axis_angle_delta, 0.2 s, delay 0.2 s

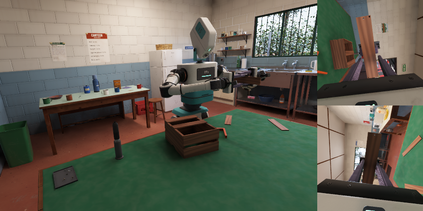R 478 -12 375, -1 100 0, -1 0 -100, 46. L 446 10 375, 0 -100 0, 0 0 100, 61. Base. Camera 1207 -1101 555, -83 49 -26, 52 85 -5

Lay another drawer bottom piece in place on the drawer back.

right position: 0.0 -0.7 0.0; rotation: -0.67 -0.74 -0.01 0.7; gripper: 3.6
left position: 0.1 0.6 0.0; rotation: -0.17 -0.88 -0.45 0.1; gripper: 5.8
base: 0.0 0.0 0.0
